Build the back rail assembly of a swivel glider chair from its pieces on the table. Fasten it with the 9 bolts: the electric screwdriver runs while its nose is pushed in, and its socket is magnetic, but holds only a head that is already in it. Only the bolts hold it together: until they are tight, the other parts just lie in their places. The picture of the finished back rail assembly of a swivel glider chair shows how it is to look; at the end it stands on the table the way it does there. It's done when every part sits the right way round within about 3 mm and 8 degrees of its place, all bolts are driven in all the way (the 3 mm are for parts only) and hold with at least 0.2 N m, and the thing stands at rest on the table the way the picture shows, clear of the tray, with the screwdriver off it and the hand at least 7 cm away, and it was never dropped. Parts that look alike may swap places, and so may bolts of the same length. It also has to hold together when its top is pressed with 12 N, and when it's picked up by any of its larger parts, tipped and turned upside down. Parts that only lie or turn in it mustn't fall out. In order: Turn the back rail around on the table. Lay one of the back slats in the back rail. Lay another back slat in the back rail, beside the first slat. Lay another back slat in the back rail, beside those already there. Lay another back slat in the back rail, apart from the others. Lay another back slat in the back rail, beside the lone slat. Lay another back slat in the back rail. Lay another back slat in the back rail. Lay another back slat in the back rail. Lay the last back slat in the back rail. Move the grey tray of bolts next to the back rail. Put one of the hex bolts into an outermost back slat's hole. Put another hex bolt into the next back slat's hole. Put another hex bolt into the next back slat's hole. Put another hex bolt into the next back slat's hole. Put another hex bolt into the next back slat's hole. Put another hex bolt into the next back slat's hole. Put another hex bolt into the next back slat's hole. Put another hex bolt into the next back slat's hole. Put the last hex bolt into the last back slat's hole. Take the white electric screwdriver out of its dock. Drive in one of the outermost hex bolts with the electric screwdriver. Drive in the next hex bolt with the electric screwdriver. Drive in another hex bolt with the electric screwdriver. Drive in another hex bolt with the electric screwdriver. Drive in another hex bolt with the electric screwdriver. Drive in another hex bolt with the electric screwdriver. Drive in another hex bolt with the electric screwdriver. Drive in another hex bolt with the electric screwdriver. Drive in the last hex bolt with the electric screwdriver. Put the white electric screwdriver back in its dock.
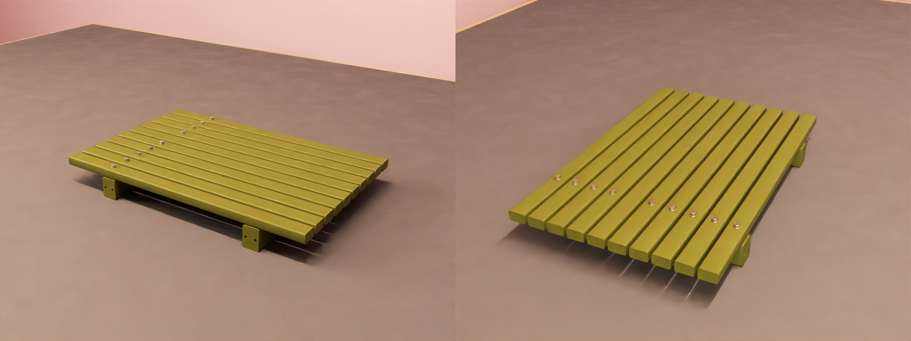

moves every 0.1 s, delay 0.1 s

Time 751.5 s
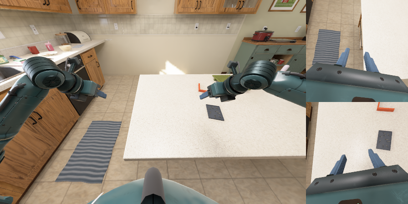C539 R570572350497579561600498508071e627541265 L439566342506577563599505485045e384568273 E500539

R533528525497508500500
R534529525497508500519
R533528524497508500500
R532528524497509500514
R532528524497509500500
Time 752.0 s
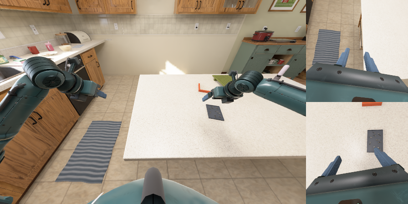C539 R588588362505583556600498493104e626545267 L439566342506577563599505485045e384568273 E500539

R532528525497508500500
R533528525497508500500
R533528525497509500500
R530526524498508500500
R525522522498506500500
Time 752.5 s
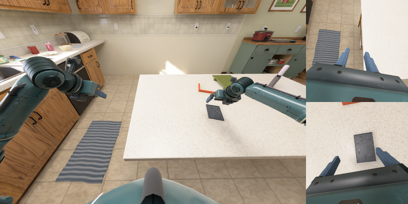C539 R606603375513586549597498477110e621550274 L439566342506577563599505485045e384568273 E500539

R519515516499505500500
R511509511499504500500
R505505506
hold
hold
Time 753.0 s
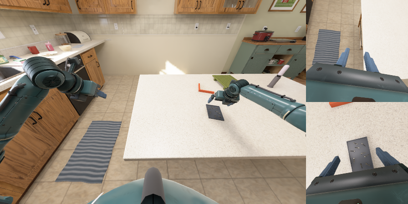C539 R613610381516587546596498471110e615553281 L439566342506577563599505485045e384568273 E500539

hold
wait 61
R501503500
R501510501
R501519501e498504502
R502528501
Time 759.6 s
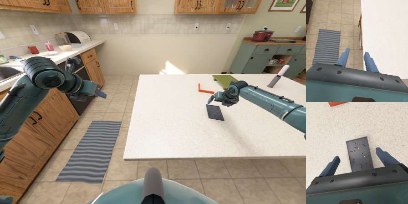C539 R613612382516587546596497471110e614553281 L439566342506577563599505485045e384568273 E500539

R503529501
R502527500
R501520500
R500513500
R500506501
